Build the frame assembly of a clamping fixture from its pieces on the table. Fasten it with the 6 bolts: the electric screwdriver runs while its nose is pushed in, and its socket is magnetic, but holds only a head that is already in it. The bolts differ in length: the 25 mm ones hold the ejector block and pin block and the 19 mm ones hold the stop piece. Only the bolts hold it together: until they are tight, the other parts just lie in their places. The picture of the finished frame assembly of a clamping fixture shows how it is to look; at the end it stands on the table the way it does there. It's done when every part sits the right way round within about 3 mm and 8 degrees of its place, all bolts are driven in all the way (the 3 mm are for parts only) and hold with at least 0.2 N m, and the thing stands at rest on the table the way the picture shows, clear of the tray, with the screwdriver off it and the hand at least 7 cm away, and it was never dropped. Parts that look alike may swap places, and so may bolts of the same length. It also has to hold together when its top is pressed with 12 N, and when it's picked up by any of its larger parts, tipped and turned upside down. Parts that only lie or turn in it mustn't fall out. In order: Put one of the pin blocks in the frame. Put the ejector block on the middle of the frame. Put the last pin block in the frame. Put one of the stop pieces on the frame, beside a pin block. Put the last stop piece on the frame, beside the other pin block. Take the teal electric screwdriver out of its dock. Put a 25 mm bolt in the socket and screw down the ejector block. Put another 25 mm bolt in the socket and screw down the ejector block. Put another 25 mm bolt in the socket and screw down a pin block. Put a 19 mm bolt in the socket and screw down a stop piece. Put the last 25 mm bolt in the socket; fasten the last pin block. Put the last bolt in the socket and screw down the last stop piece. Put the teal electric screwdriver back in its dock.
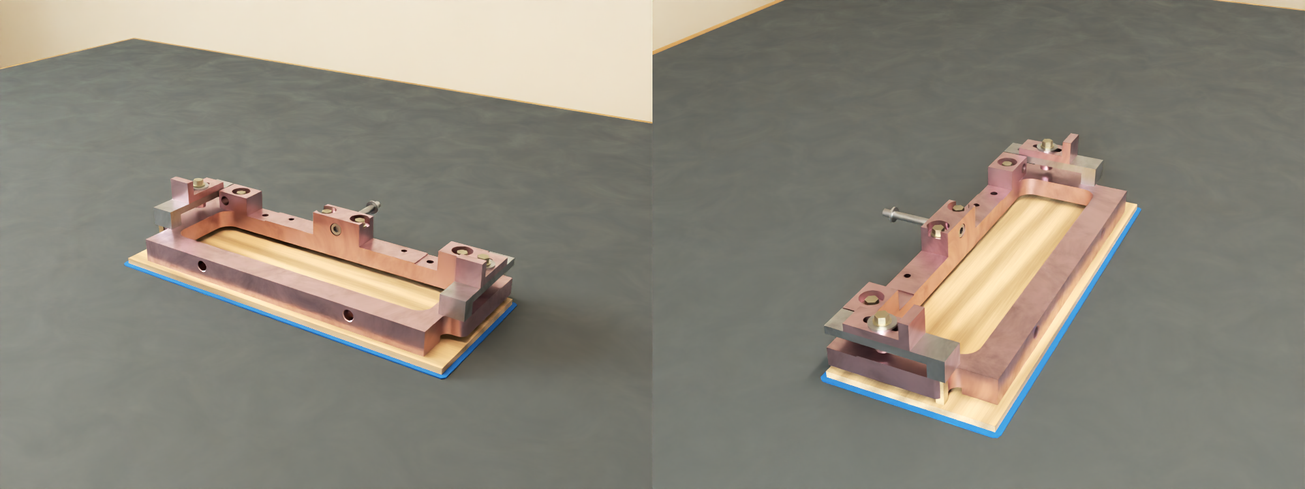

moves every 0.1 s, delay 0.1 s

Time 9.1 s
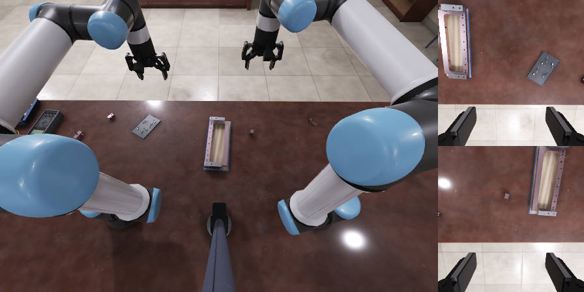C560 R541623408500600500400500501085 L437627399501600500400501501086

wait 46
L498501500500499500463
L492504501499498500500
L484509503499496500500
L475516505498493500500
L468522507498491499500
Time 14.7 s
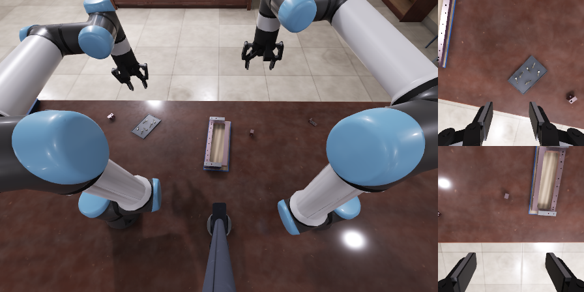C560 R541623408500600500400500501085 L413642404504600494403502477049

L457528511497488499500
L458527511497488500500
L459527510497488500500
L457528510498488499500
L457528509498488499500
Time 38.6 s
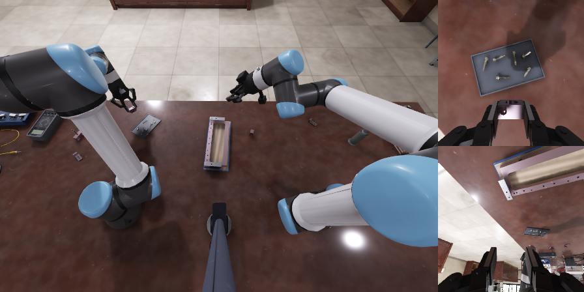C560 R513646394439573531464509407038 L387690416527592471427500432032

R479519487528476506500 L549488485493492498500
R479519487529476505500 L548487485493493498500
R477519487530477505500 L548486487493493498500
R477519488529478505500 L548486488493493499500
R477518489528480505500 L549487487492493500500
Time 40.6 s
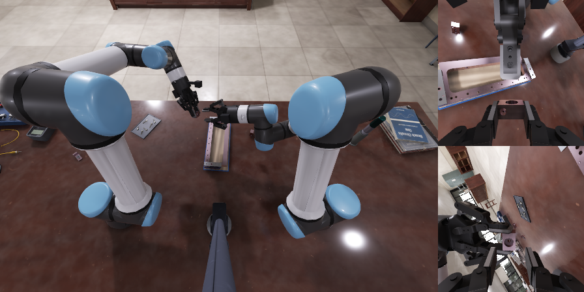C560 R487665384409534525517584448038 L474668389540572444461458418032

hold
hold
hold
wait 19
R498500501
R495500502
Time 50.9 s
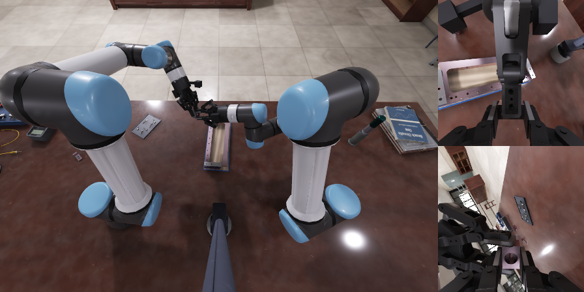C560 R477668387410535526517584448021 L474667389540572444461458418032

hold
hold
hold
hold
L499498501
L497494505
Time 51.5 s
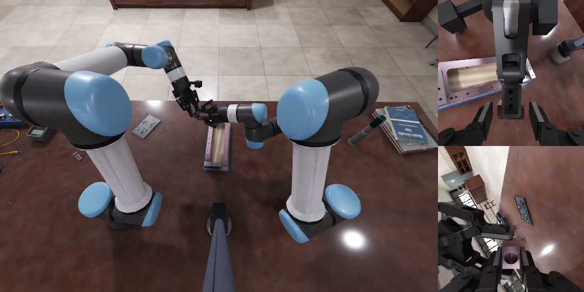C560 R477668387410535526517584448021 L474668389540572444461458418049

L492490508
R500501499497501500500 L486487511502500500500
R501502496492503499500 L478488512505500500500
R502504493485506499500 L469494508508501501500
R502508490478510498500 L462502503510501501500
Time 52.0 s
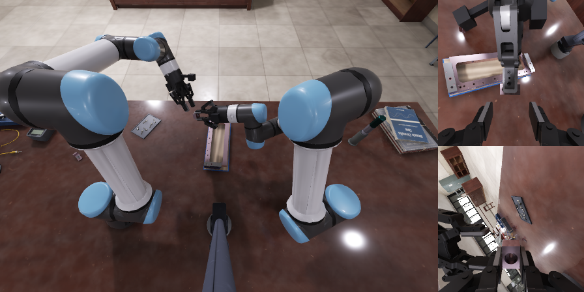C560 R477669386411537526516579441021 L466662394540575448461463416049

R503510487472513497500 L455508499513501502500
R504511485468515495500 L450512497516502503500
R504510485468517495500 L447514496516502504500
R504510484469518494500 L447514497516501505500
R505511484469519493500 L448514497516501506500
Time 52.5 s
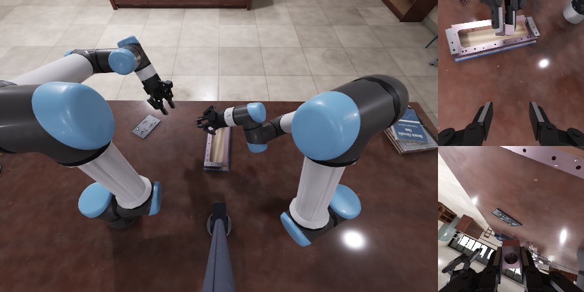C560 R479674380419553523501541409021 L444666393537586465460481410049

R505511483470521492500 L448513496515501508514
R505511483472522491500 L449513496514501509500
R504510482473523490500 L448513496514501509500
R504511482474524489500 L450513495513501510500
R505511482475525488500 L450513495512501511500
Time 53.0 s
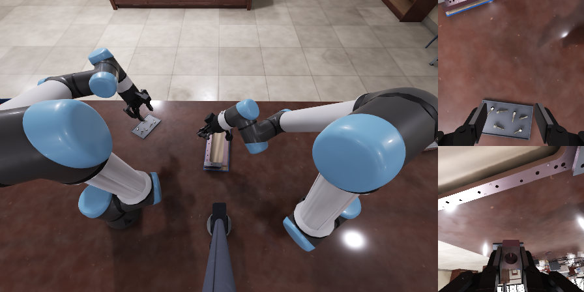C560 R482680369438577516460487409021 L413674391524597492459502409063

R505511481478526488500 L450512495511500512500
R505511481479527487500 L448512494511499513500
R506511482482528485500 L448512495510499514500
R506511482483529484500 L447512496509499514500
R506511482486529483500 L448512496508499514500
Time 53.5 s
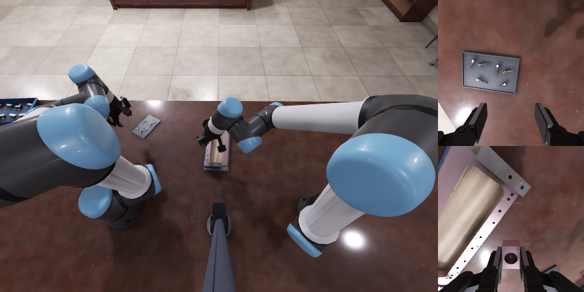C560 R484686360462592508421472445021 L388680389506599509458511410063

R505512482489529483500 L448513495507499515500
R505513482492528483500 L448514494507498516500
R504515484494524485500 L448514494506497516500
R503517489496518489500 L447513494505497516500
R502517493498511493500 L447513494503497516500
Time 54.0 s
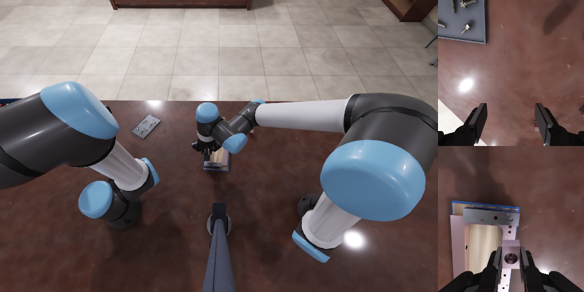C560 R487693351494600501400494496021 L360687386480596522458512410063

R500513497 L448512494502496516500
R500508499500501499500 L448512495502495516500
R501504500 L449514495502495516500
L454516496501496515500
R500500500 L462518498500496512500
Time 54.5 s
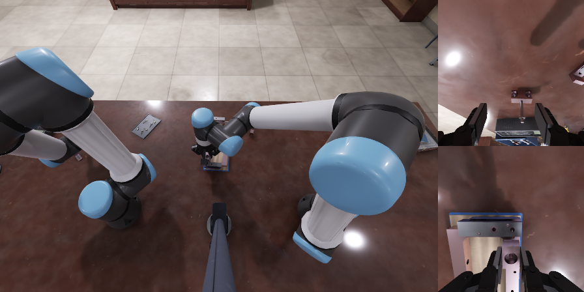C560 R488699349500600499400501507021 L329694383452585523463504407063

L473518500500497508500
L485515501500499505500
L494511501
hold
hold
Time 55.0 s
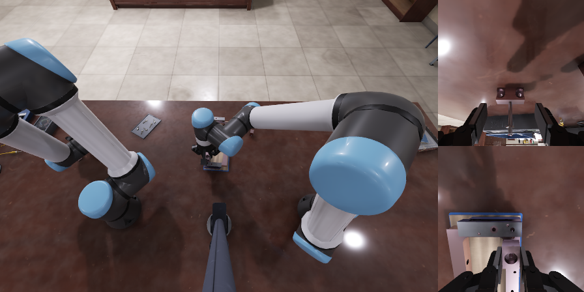C560 R488699349500600499400500507021 L319702383443579521465500406063

L500500500
hold
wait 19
R499502499
R499503498
R498505497
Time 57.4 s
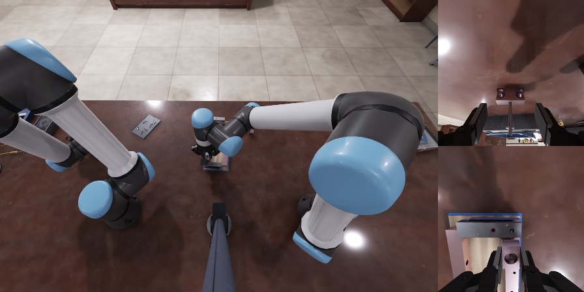C560 R488700349500600499400500507021 L319702383443579521465500406063

R498505497
R499505498
R500504499
R500503499
hold
